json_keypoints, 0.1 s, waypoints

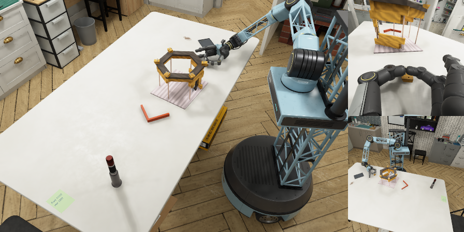R 489 -459 43, 72 66 -23, 68 -72 8, 0, tips 0 -13 158, 30 100 174, 0 10 161, -30 106 172. Base. Camera 569 1095 1154, 6 -68 -73, -100 -10 0
{"arm": {"points": [402.3, -537.7, 69.8, 481.9, -451.7, 42.0, 495.6, -466.2, 43.6], "thumb": [0.0, -12.8, 157.9], "index": [30.3, 100.1, 173.9], "middle": [0.0, 9.6, 160.6], "ring": [-30.3, 105.9, 171.6]}, "base": [0.0, 0.0, 0.000]}

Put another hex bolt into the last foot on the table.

{"arm": {"points": [412.9, -538.3, 68.5, 492.2, -452.4, 39.9, 505.9, -466.9, 41.5], "thumb": [0.0, -9.3, 156.2], "index": [30.3, 99.8, 174.0], "middle": [0.0, 4.3, 158.4], "ring": [-30.3, 111.3, 167.6]}, "base": [0.1, 0.0, -0.001]}
